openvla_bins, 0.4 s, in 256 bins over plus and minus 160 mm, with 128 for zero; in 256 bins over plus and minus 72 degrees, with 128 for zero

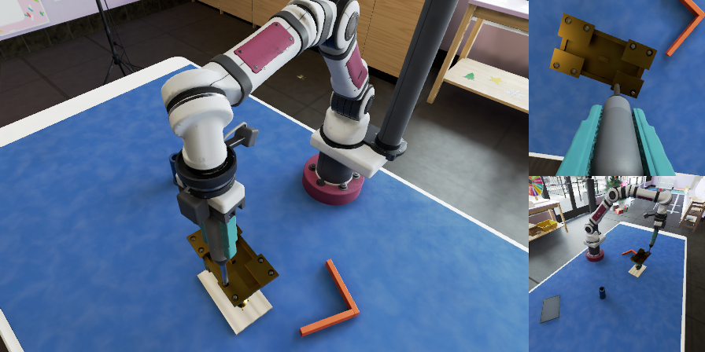R -68 100 505, -1 70 72, 79 44 -42, 33. Camera 724, 2 -69 -73

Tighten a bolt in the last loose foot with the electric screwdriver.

128 129 128 128 128 128 74
